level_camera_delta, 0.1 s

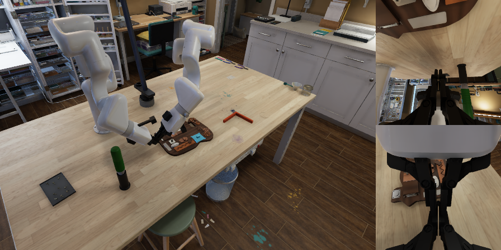R -149 721 764, 64 71 30, 42 0 -91, 2. L -117 697 778, -65 70 -29, 41 1 -91, 6. Camera 826, 2 63 78, 100 -2 0

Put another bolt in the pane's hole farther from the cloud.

R500499500500500500514 L500500500500500500494
